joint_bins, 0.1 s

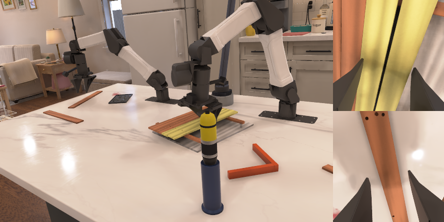R joints -75 48 52 80 90 84, 225 -734 57, 0 0 -100, 37 -93 0, 52. L joints 33 17 102 58 81 20, 295 94 50, -5 -16 -99, 23 96 -17, 66. Camera 1110 585 411, -73 -60 -32, -61 79 -10

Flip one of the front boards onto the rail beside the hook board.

128 128 128 128 128 128 177 128 128 128 128 127 128 223
